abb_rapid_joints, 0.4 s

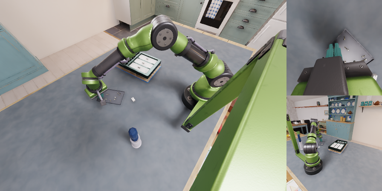R joints -41 53 7 73 -42 54 54, 440 372 20, 31 -3 -95, -10 -100 0, 6. Camera 27 448 533, 36 -41 -84, -75 -67 0
MoveAbsJ [-41.2,52.6,7.2,72.8,-42.2,54.2,54.1], vmax, fine, tool0;
g_MoveTo 6.4;

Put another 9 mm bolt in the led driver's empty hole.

MoveAbsJ [-39.3,47.8,7.2,72.6,-40.8,60.2,51.1], vmax, fine, tool0;
g_MoveTo 5.3;
